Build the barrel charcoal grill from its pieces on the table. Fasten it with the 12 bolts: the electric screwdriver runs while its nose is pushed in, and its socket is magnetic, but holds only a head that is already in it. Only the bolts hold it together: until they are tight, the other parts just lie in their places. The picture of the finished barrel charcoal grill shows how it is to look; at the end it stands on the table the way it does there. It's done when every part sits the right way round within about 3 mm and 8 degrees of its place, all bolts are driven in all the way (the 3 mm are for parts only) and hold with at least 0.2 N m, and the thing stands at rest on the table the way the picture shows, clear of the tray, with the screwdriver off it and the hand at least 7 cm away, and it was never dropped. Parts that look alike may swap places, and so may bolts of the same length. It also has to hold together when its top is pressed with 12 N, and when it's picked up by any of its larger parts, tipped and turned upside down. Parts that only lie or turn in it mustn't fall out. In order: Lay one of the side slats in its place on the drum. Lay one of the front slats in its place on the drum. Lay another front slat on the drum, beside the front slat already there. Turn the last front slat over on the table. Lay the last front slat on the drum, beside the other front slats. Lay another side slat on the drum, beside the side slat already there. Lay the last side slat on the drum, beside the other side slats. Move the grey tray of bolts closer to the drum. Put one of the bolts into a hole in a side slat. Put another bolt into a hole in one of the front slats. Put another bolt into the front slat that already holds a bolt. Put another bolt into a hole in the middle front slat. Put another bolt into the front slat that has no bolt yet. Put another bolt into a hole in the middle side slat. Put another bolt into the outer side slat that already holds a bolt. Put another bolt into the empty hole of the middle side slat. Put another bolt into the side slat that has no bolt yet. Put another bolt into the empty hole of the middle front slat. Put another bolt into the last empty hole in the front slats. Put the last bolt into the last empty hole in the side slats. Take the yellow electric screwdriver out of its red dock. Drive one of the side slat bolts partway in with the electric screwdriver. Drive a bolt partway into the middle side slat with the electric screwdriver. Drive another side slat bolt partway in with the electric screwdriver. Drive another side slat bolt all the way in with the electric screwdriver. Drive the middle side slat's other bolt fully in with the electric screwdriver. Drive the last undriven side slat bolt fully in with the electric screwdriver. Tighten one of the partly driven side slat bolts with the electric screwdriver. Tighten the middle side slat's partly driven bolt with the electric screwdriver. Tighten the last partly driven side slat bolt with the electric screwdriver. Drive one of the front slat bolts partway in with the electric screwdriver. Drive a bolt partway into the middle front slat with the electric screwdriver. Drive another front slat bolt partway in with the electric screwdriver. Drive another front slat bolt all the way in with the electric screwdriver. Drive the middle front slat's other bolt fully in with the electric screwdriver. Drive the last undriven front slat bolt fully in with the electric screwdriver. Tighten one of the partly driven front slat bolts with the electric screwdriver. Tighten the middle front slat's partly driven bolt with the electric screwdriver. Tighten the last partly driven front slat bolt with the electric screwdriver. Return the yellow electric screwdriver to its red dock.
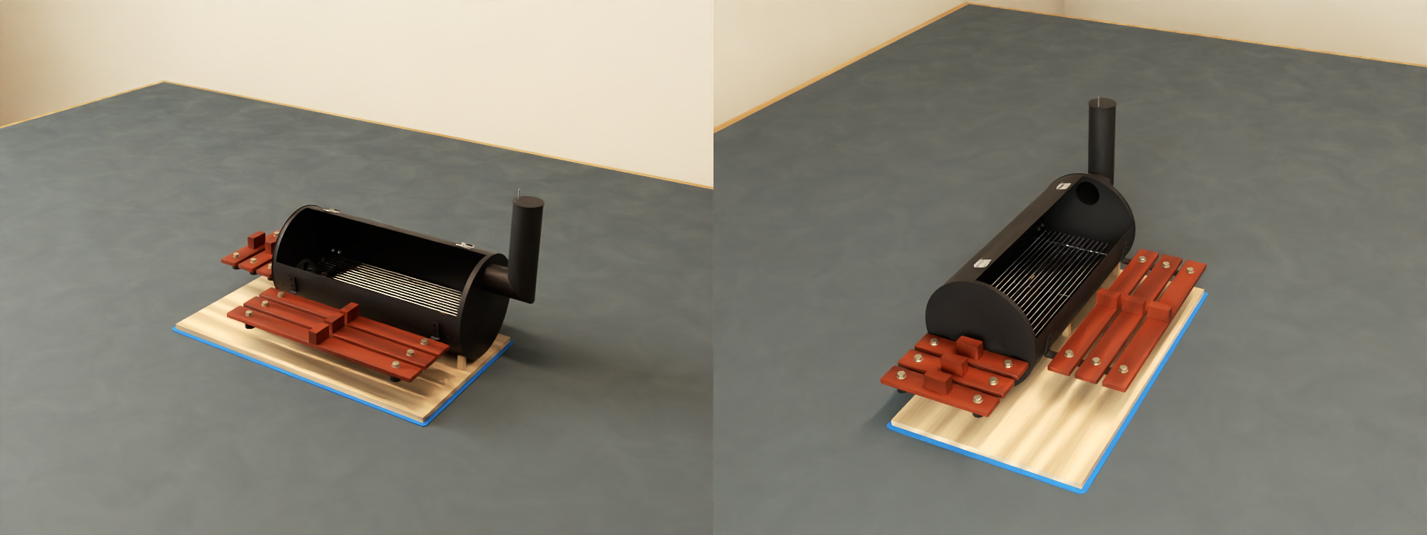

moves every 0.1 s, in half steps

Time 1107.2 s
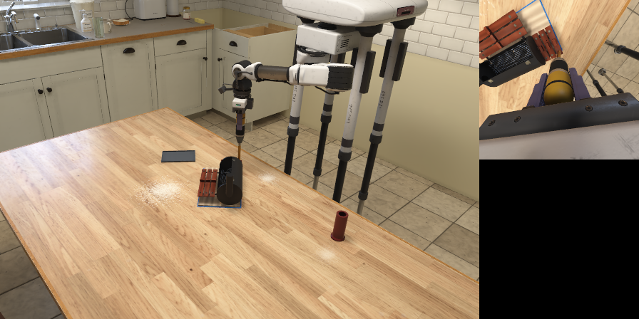C530 R510672612500600500522500598036e589602569

R500500500
R500500500
R500500500
hold
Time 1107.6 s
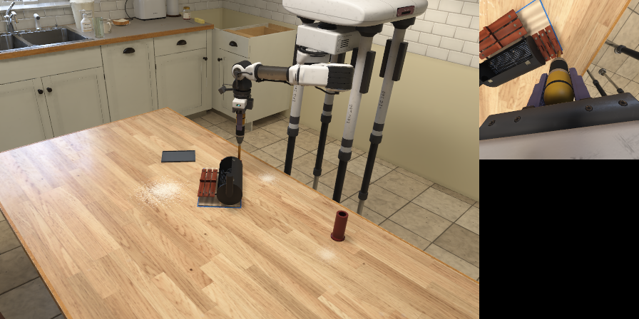C530 R510672612500600500522500598036e589602569

hold
hold
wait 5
R500498500
R498496500
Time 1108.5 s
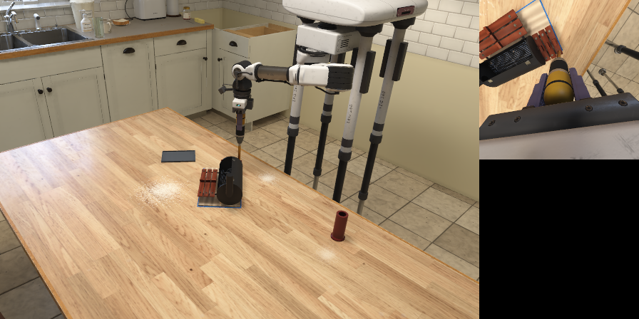C530 R510672612500600500522500598036e589602569

R498498498
R498498498
R500498498
R502498498
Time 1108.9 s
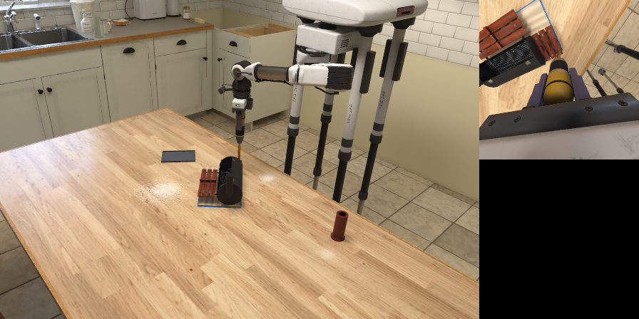C530 R510672612501600500522500598036e588603569

R502498500
R502498502
hold
R500498502
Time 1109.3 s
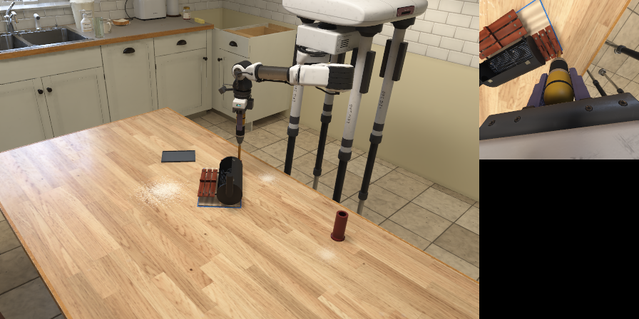C530 R510672612500600500522500598036e589603569

R498498502
hold
R496498501
hold
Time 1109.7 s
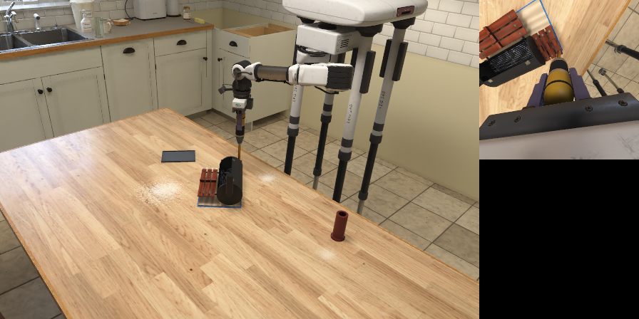C530 R510672612501600500522500598036e588602569

R498500498
R500500498
R502500498
R502500498
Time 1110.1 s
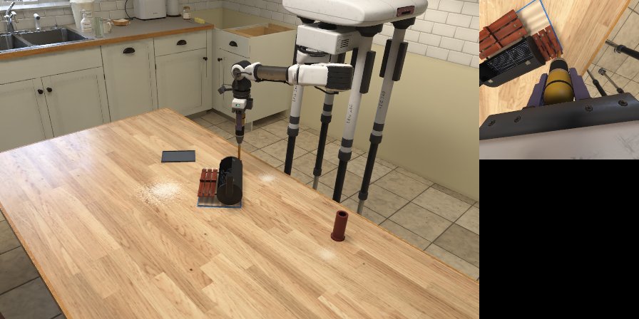C530 R510672612501600500522500598036e588602569

R502500500
R502500502
hold
R500500502
